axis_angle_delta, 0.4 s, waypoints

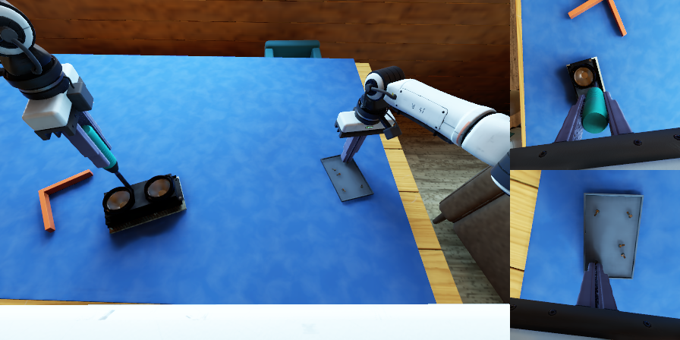R 587 -276 15, 0 0 -100, -13 99 0, 2. L 459 320 196, -1 0 -100, 97 24 -1, 33. Base. Head 0 56. Camera 141 0 605, 56 0 -83, 0 -100 0

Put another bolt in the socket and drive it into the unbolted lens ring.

right position: 0.0 0.0 0.3; gripper: 0.0
left position: 0.0 0.0 -0.1; rotation: 0.83 0.40 -0.40 0.1; gripper: 0.0
base: 0.0 0.0 0.0
